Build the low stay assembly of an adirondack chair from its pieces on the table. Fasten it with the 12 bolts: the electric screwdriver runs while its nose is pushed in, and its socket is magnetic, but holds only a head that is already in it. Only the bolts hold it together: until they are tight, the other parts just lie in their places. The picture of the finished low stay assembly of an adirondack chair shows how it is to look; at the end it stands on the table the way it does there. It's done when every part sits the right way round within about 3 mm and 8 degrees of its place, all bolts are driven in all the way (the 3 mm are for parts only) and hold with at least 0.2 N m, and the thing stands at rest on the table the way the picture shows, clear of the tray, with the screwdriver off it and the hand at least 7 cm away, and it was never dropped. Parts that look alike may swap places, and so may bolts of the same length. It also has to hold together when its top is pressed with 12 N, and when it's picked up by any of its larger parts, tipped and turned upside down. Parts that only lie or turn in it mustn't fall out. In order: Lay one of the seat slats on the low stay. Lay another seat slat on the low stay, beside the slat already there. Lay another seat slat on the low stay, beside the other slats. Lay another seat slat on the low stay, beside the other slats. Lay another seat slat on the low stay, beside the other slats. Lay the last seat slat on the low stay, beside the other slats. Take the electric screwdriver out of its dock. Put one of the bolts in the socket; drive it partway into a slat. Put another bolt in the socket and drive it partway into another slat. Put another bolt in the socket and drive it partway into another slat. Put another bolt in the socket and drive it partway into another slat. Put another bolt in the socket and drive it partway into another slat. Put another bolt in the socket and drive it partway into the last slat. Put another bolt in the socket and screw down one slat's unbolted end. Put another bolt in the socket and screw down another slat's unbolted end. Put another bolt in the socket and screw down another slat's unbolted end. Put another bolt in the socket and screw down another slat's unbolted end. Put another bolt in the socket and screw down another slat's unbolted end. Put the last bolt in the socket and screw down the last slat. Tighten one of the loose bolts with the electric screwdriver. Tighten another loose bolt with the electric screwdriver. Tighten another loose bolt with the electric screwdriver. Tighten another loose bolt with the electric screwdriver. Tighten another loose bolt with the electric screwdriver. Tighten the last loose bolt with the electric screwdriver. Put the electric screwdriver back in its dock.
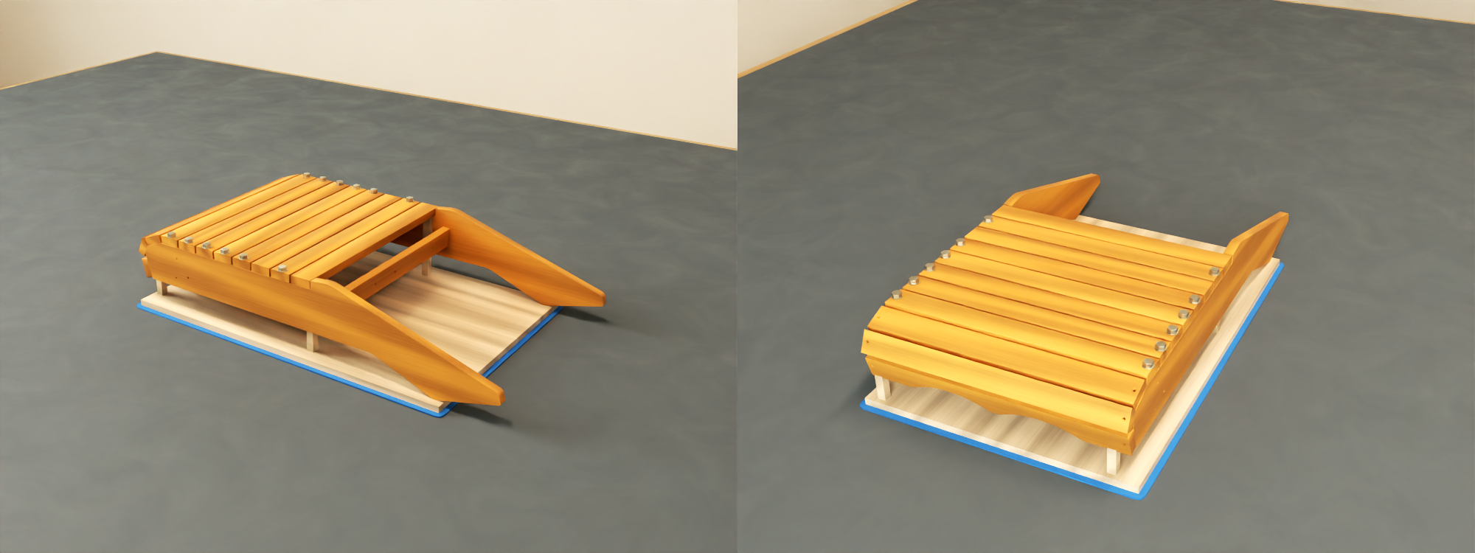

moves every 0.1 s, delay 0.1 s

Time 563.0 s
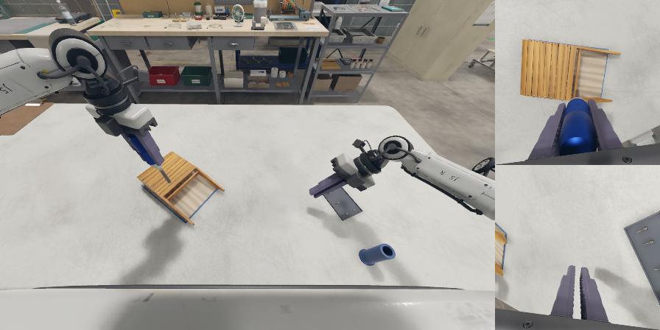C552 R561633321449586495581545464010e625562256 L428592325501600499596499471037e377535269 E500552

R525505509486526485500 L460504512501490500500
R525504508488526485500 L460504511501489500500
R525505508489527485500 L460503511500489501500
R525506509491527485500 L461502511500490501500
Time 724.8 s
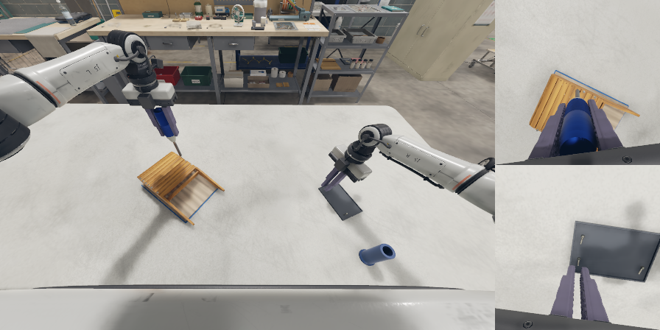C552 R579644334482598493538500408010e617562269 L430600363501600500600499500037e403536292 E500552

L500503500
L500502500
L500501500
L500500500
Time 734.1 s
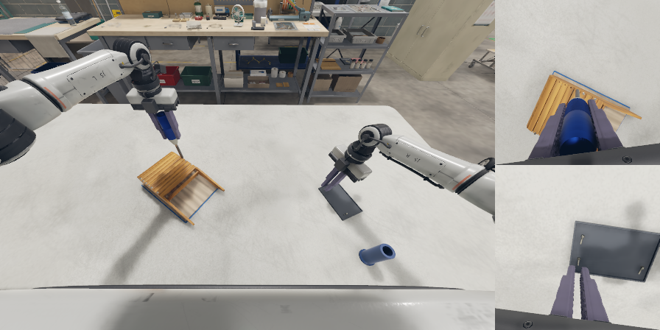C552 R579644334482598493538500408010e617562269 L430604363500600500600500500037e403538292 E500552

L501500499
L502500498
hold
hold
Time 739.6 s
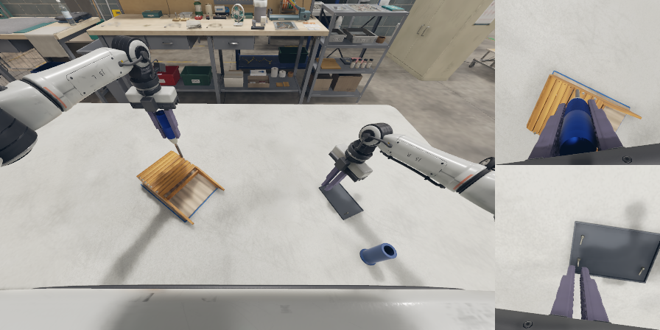C552 R579643334482598493538500408010e617562269 L430603363500600500600500500037e403538293 E500552

hold
hold
hold
hold
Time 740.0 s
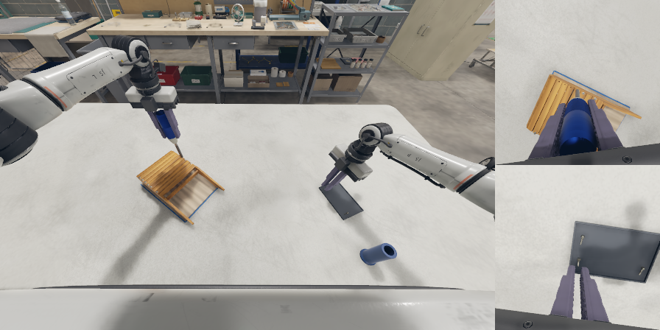C552 R579643334482598493538500408010e617562269 L430603363500600500600500500037e404538293 E500552

hold
hold
hold
hold
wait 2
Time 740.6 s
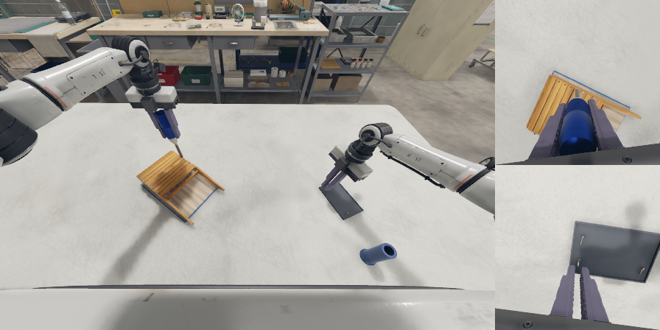C552 R579643334482598493538500408010e617562269 L430603363501600500600499500037e404538293 E500552

hold
hold
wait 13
L500497500
hold
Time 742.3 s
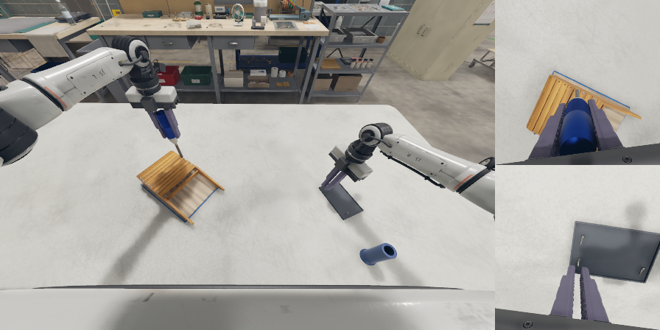C552 R579643334482598493538500408010e617562269 L430602363500600500600500500037e404538293 E500552

L501497501
hold
L502499500
hold
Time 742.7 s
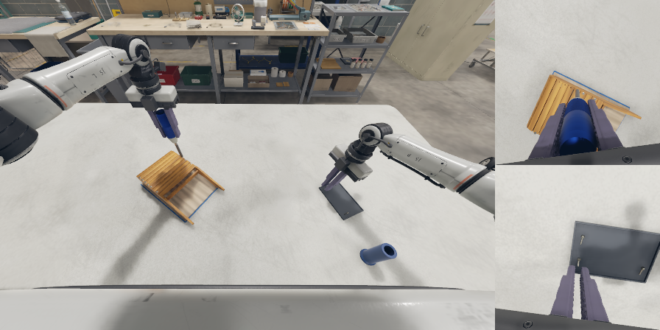C552 R579643334482598493538500408010e617562269 L431602363500600500600500500037e404538293 E500552

L500500500
L500500500
hold
hold
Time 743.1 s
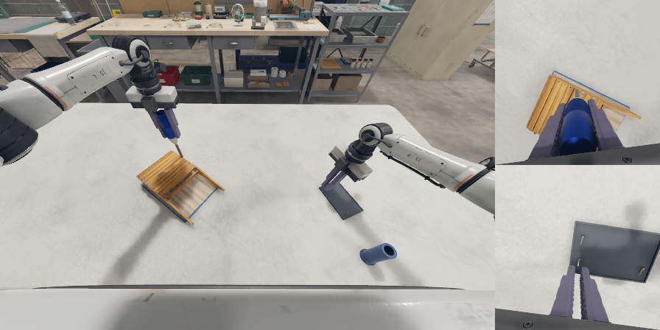C552 R579643334482598493538500408010e617562269 L431602363500600500600500500037e404538293 E500552

hold
hold
hold
hold
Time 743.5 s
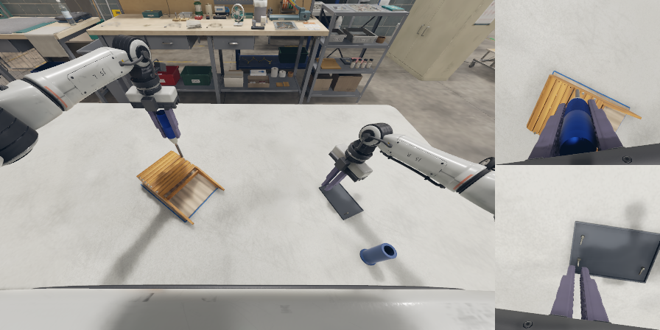C552 R579643334482598493538500408010e617562269 L431602363500600500600500500037e404538293 E500552

hold
hold
hold
hold
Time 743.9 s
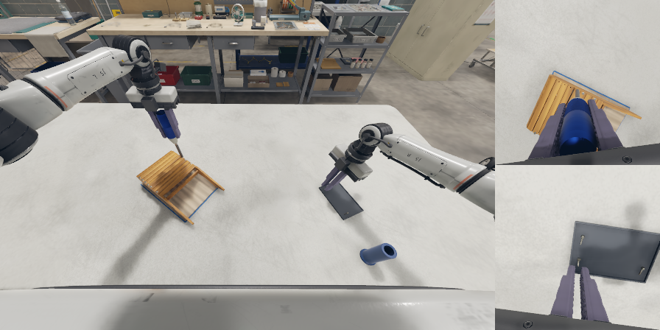C552 R579643334482598493538500408010e617562269 L431602363500600500600500500037e404538293 E500552

hold
hold
hold
hold
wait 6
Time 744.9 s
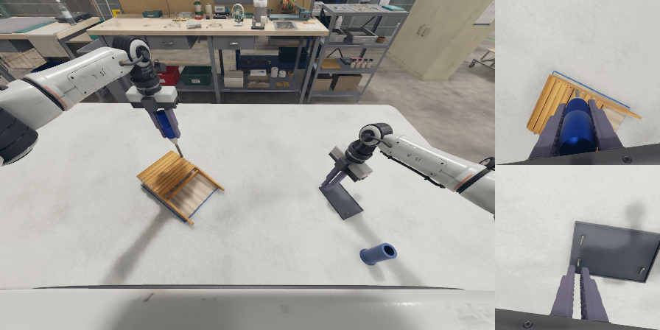C552 R579643334482598493538500408010e617562269 L431602363500600500600500500037e404538293 E500552

hold
hold
hold
L499500501
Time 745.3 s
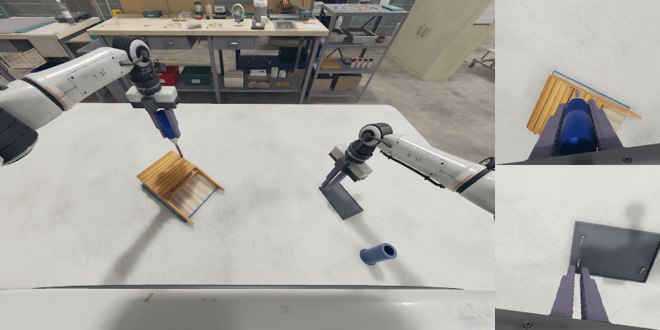C552 R579643334482598493538500408010e617562269 L431602363500600500600500500037e404538293 E500552

L497500503
L497500503
L498500502
L501500500
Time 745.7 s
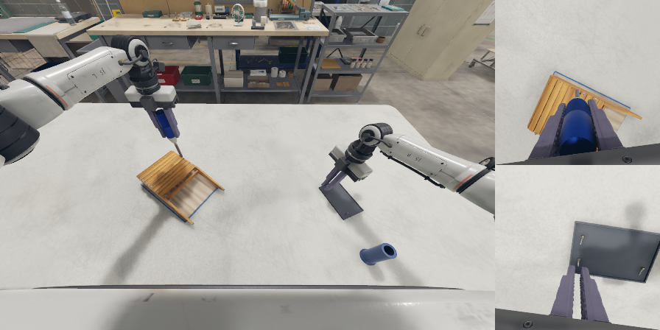C552 R579643334482598493538500408010e617562269 L430602364500600499600500500037e404538293 E500552

L504501498
L505501498
L504500499
L501500500
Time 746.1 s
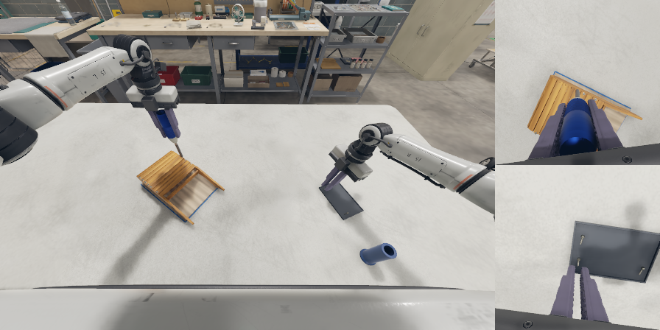C552 R579643334482598493538500408010e617562269 L431602363499600500600501500037e404538293 E500552

L498498502
hold
L499499501
hold
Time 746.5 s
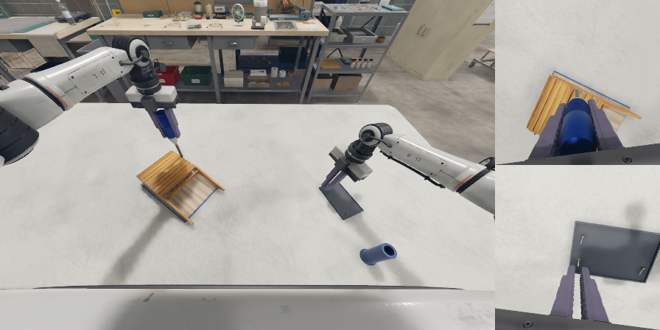C552 R579643334482598493538500408010e617562269 L430602363500600499600500500037e404538293 E500552

L500500500
hold
hold
L500500501
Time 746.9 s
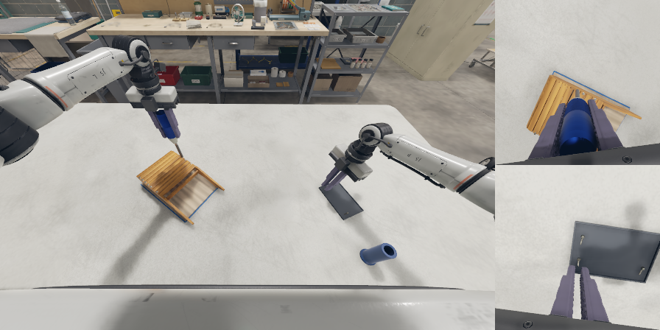C552 R579643334482598493538500408010e617562269 L430603363500600500600500500037e404538293 E500552

hold
hold
hold
hold
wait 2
